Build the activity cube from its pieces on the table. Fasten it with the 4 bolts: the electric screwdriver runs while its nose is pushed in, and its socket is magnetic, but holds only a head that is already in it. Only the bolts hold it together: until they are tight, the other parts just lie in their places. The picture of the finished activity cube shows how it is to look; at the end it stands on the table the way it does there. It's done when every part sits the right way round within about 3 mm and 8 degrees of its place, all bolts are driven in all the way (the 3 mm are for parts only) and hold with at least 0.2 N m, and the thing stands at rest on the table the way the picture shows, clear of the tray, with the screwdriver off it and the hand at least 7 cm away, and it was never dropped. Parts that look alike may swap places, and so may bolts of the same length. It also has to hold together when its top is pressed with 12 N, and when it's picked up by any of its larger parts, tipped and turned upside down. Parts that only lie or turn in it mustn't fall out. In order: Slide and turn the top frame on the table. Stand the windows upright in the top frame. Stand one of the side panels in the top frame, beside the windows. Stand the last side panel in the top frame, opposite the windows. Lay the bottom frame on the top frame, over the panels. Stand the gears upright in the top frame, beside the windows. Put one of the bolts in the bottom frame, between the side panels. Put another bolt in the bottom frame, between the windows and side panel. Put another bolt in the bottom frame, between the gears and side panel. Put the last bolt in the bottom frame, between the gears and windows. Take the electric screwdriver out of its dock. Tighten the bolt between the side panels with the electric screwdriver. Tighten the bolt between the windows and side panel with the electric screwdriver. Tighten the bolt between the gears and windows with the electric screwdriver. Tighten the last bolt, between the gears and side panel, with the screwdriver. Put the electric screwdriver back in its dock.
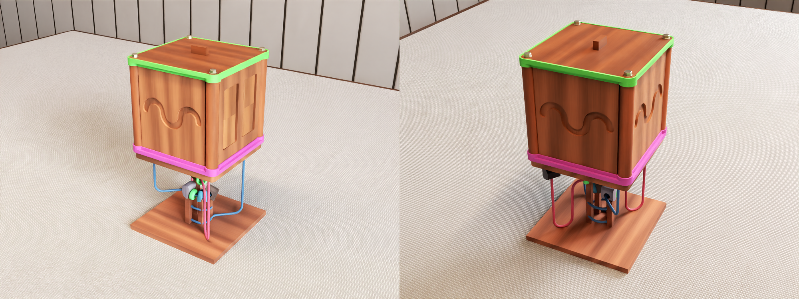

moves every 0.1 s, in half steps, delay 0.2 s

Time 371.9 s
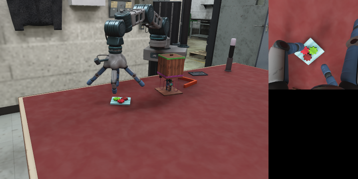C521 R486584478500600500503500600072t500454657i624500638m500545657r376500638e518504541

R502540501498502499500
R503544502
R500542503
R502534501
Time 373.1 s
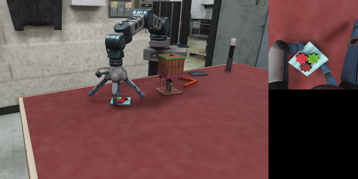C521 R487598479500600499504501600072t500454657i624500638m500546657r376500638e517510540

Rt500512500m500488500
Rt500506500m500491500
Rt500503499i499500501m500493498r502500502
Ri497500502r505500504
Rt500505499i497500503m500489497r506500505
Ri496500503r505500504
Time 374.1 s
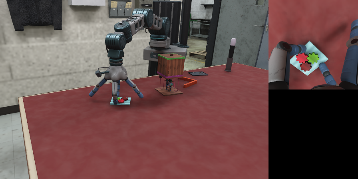C521 R487597479500600499504501600056t500462657i619500642m500537656r382500643e518509540

R500500500t500507498i496500503m500489497r503500502
R500488500t500508498i496500503m500488497r504500503
R500470500t500509498i496500503m500486496
R502460501t500510497i496500503m500485495r503500503
R500464500i497500502m500484495r503500502
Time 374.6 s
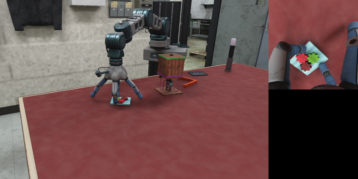C521 R487597479500600499504501600055t500462657i614500647m500537657r387500647e518509540

R500476500t500511497i497500502m500482494
Rt500512496i497500502m500481493r501500500
Rt500513496i497500502m500480493r503500501
Rt500514495i497500502m500479492r504500502
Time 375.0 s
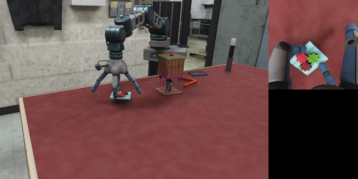C521 R487590479500600499504501600055t500463657i610500649m500537657r391500650e518505541

Ri497500501m500477491r504500503
Rt500515495i498500501m500476491r504500502
Rt500516494i497500502m500475490r503500502
Rt500517494i497500502m500474489r503500502
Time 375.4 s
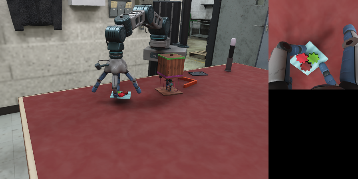C521 R487589479500600499504501600055t500463657i606500652m500537657r394500651e518505541

Ri496500502m500473488r503500502
R500498500t500518493m500471488r503500502
Rt500519493i497500501m500470487r503500501
Ri497500501
Rr502500501
Ri498500501r502500501
hold
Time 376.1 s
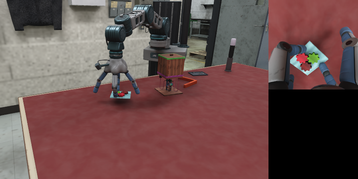C521 R487589479500600499504501600055t500463657i599500655m500537657r401500655e518505541

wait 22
R500498500
R500494500
R499488502
R499482504
R503472507
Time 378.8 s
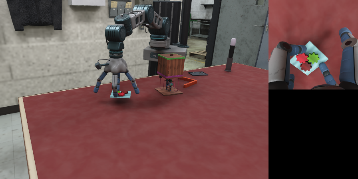C521 R487588479500600499504501600055t500463657i597500656m500537657r402500656e518505541

R506464512
R508458516
R508454520
R508452523
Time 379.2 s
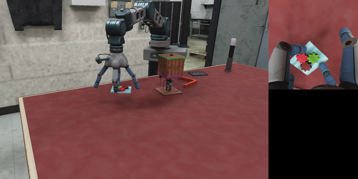C521 R487582481500600499504501600055t500463657i597500656m500537657r402500656e519500543

R510452524
R510450524
R510450524
R510452524
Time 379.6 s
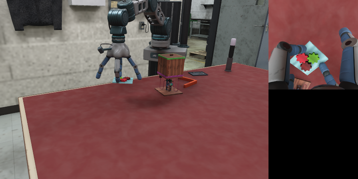C521 R489573485500600499504501600055t500463657i597500656m500537657r402500656e522490547

R510452524
R510450524
R510450524
R511450522
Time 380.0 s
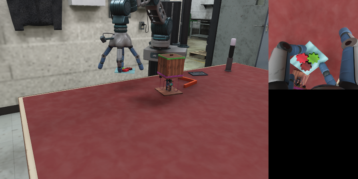C521 R491563490500600499504501600055t500463657i597500656m500537657r402500656e526482552

R510452524
R509452526
R510452524
R509452521
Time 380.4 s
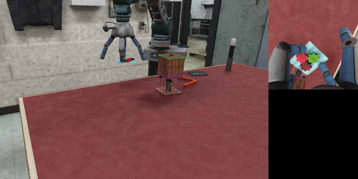C521 R494552495500600499504501600055t500463657i597500656m500537657r402500656e529475557

R508452523
R508458520
R507466517
R506474512
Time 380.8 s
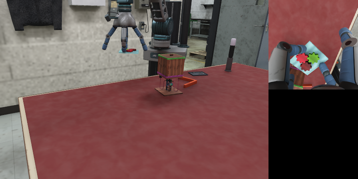C521 R496542500500600499504501600055t500463657i597500656m500537657r402500656e532470562

R503484510
R500492503
R500498500
R500500500
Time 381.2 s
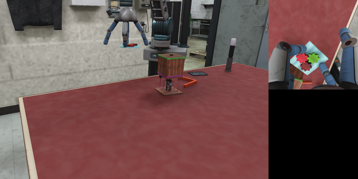C521 R497536503500600499504501600055t500463657i597500656m500537657r402500656e534468565

hold
hold
Re492494504 B498500502
R507500497 B491500507
R515498496500498500500 B481500514
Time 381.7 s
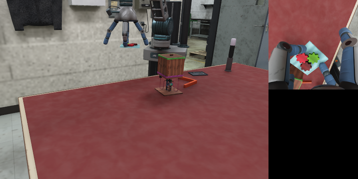C521 R497536503500600499504501600055t500463657i597500656m500537657r402500656e534468565

R529496494499494502500 B472499522
R536496491499494502500 B463499529
R537498489500494500500 B455499534
R532498493500494500500 B449498538
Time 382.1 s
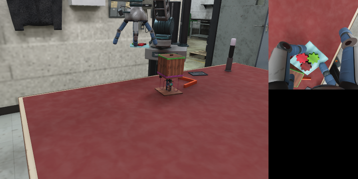C521 R512536508500600499496501600055t500463657i597500656m500537657r402500656e540467572

R528498495500494500500 B443498543
R528498495 B439497545
R518498498500498500500 B436497548
R516500499500496500500 B434497549
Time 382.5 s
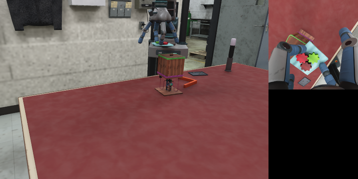C521 R543536525500600500480500598055t500463657i597500656m500537657r402500656e559467591

R507500500 B433497548
R502498501 B435497548
B439497545
R491502499498502499500 B443498542
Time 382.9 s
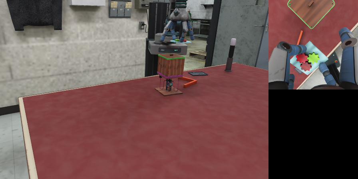C521 R572536553500600500463500593055t500463657i597500656m500537657r402500656e576467621

R482502497 B448498537
R477500498500504500500 B455498533
R477500494 B463499528
R473502493500504500500 B471499520
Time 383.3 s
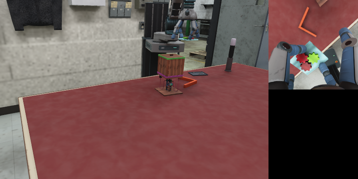C521 R588535579500600499453501588055t500463657i597500656m500537657r402500656e585467648

R464500492500506500500 B481499514
R466500493501506498500 B491500506
R465502490503506500500
R469502493502506501500
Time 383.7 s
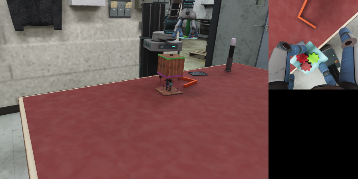C521 R589535591500600499451501587055t500463657i597500656m500537657r402500656e587467662

R481500499500504500500
hold
hold
hold
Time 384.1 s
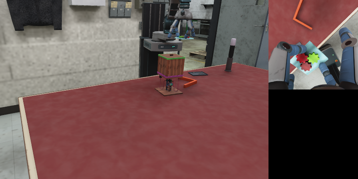C521 R584536590500600500454500589055t500463657i597500656m500537657r402500656e583467662

hold
hold
R498500499
hold
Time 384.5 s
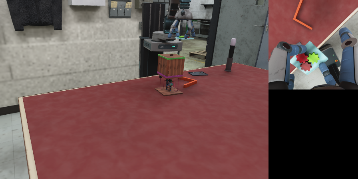C521 R584536590500600500454500589055t500463657i597500656m500537657r402500656e583467662

R500500500
hold
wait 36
R498498499497496498500
R497498498492492497500
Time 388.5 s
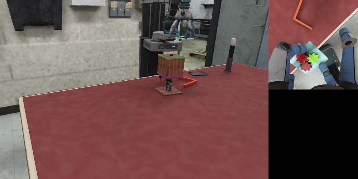C521 R584536589500600500454500589055t500463657i597500656m500537657r402500656e583467662

R492496494488488496500
R491494491485482494500
R486496488482480495500
R483498486479478495500
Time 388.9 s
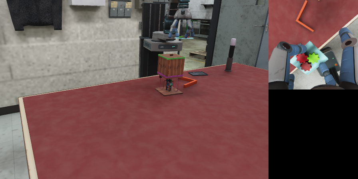C521 R583535588503600493448507585055t500463657i597500656m500537657r402500656e582466664

R482498485479478495500
R481498482479478495500
R479502481478478497500
R479504478475478497500
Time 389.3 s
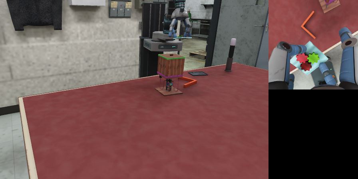C521 R580535585507598481436519575055t500463657i597500656m500537657r402500656e579463669

R477504477477480498500
R474506474477480498500
R474508474477480498500
R474508474476480500500
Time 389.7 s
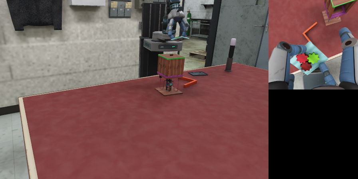C521 R575535579514593465425533557055t500463657i597500656m500537657r402500656e576462671

R472510473476480503500
R471512472476482503500
R472514470476482503500
R472514470476482503500
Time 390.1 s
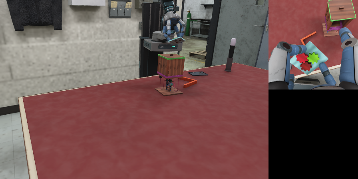C521 R569537573519586452417540539055t500463657i597500656m500537657r402500656e571462671

R474516472475482504500
R472516473475484504500
R472516473475484504500
R472518473475486504500
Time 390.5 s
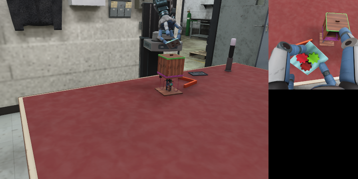C521 R563540567523577440411542519055t500463657i597500656m500537657r402500656e565463669

R474518474477486506500
R477518474477486506500
R477518474475488507500
R476520476475488507500
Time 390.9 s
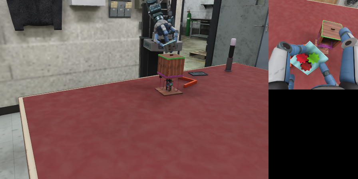C521 R558544561528566430408540502055t500463657i597500656m500537657r402500656e559466664

R478520479478490507500
R478520479478490507500
R481520479475490507500
R481520479475490507500
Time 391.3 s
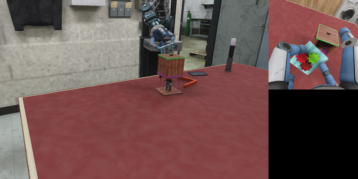C521 R553548555530556423407534488055t500463657i597500656m500537657r402500656e551471659

R482520480477492508500
R483522483477492508500
R486522485478492507500
R486522485480494508500
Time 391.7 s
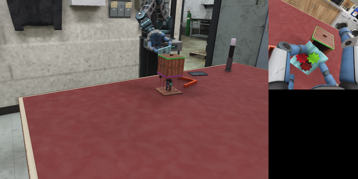C521 R549552551533544416406525476055t500463657i597500656m500537657r402500656e543478654

R488522486479494509500
R489524488477494508500
R486522488477496508500
R489522488480496508500
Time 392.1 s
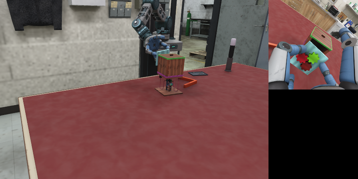C521 R547556548535534413406515469055t500463657i597500656m500537657r402500656e537487649

R496520485480496508500
R499518480481498506500
R506512475486498502500
R512506469490498500500
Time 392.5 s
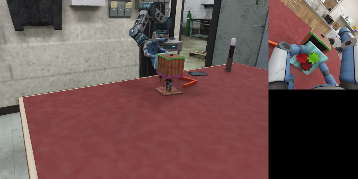C521 R544561544536521409407503464055t500463657i597500656m500537657r402500656e531497645

R512504469494500498500
R512504472497502498500
R509500480496502499500
R506498487
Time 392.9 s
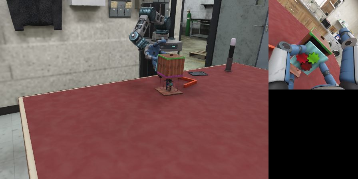C521 R546562538537515408407500463055t500463657i597500656m500537657r402500656e531505641

R501500496
hold
hold
hold
Re486494495
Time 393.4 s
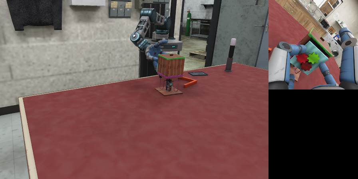C521 R547562535536514408407500464055t500463657i597500656m500537657r402500656e532507640

hold
hold
hold
hold
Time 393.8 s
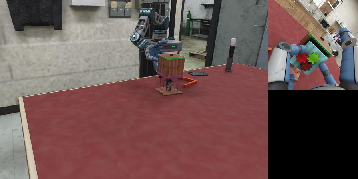C521 R547563535536514408407500464055t500463657i597500656m500537657r402500656e531507639

hold
hold
hold
hold
hold
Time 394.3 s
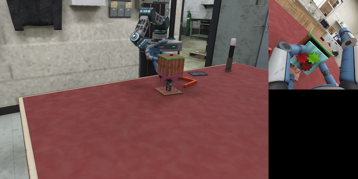C521 R547562535536514408407500464055t500463657i597500656m500537657r402500656e531506639

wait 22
R501500498
R503500495
R504498491
R506498487
R506498487498498499500
R504496491
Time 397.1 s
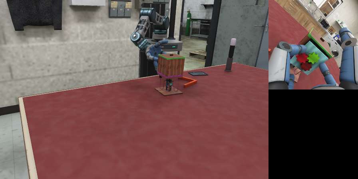C521 R548562534536514408407499464055t500463657i597500656m500537657r402500656e531507639

R499494494
R501488498
R503488500
R500492500498500499500
